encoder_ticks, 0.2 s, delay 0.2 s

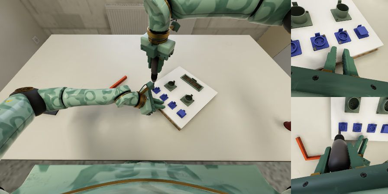R joints 117 16 -104 88 -104 97 -105, 515 -40 201, 0 0 -100, -57 -82 0, 34. L joints 70 29 -93 110 -137 33 -1, 415 -81 47, 13 -80 -58, -99 -16 0, 15. Torso joints 254. Base. Head 0 58. Camera 171 0 513, 53 0 -85, 0 -100 0
3380,2225,860,3054,870,3150,857,34,2842,2376,987,3303,484,2429,2040,15,254,0,0,2048,2048,2708

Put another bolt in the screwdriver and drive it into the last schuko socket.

3377,2225,860,3055,868,3147,860,0,2843,2374,985,3300,485,2431,2039,15,254,0,0,2048,2048,2708
